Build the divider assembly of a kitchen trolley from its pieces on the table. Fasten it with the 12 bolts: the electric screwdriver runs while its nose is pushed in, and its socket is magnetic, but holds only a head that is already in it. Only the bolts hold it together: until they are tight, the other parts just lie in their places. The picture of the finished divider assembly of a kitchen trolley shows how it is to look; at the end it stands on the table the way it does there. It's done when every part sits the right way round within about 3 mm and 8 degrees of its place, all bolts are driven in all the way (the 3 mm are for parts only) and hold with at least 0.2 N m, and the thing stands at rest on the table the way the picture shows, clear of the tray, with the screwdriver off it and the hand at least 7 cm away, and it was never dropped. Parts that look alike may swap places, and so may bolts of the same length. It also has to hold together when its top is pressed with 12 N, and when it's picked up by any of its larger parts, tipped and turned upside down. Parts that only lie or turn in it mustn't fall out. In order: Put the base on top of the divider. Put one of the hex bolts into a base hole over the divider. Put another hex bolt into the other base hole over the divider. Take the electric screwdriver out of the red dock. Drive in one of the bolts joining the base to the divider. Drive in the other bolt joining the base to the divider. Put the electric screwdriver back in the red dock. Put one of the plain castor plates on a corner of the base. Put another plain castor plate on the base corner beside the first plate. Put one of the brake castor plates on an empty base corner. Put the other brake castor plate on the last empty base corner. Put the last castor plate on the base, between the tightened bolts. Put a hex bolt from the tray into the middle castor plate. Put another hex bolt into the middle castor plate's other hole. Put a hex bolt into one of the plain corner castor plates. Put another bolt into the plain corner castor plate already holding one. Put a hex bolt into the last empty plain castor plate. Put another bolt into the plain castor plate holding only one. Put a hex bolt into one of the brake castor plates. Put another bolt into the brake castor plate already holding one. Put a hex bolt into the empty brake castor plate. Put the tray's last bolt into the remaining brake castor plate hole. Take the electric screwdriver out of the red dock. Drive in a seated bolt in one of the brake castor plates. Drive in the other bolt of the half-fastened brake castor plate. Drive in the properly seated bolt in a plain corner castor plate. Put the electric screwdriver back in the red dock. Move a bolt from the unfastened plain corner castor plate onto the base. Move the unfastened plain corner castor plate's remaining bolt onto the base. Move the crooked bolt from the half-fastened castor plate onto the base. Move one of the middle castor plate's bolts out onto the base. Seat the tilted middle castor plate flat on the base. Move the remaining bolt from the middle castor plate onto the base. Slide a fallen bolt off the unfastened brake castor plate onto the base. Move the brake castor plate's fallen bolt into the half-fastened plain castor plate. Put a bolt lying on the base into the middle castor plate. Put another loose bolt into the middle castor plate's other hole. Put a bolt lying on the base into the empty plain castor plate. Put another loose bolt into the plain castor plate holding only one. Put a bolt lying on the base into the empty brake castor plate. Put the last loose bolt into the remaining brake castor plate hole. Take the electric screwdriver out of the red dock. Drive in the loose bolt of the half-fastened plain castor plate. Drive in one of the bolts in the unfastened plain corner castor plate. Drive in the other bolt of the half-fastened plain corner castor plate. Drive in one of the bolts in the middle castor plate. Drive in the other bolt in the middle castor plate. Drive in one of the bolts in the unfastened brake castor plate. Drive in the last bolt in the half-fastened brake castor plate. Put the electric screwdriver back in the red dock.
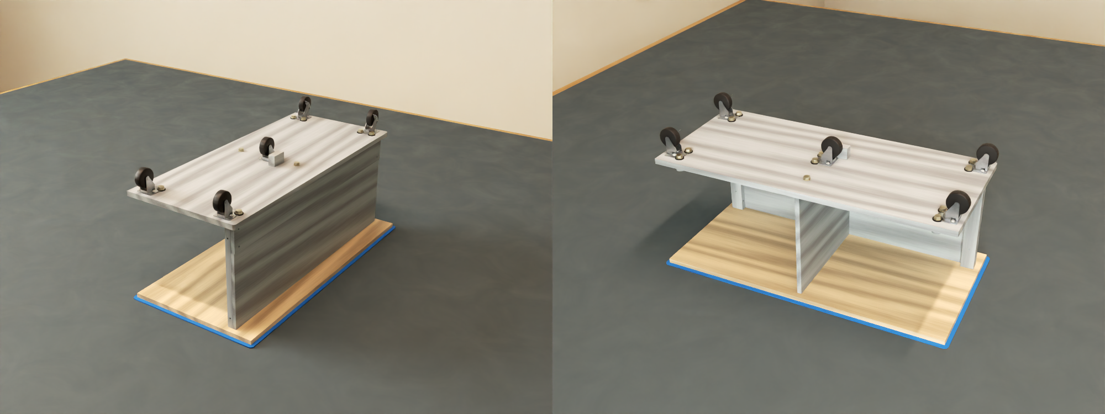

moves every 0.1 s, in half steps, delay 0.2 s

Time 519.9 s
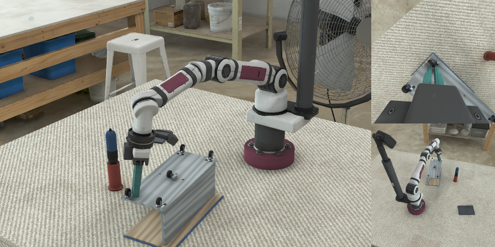C524 R455692563484599500484498599011

R502492499
R502482499
R503472501499500498510
R503464512498504497500
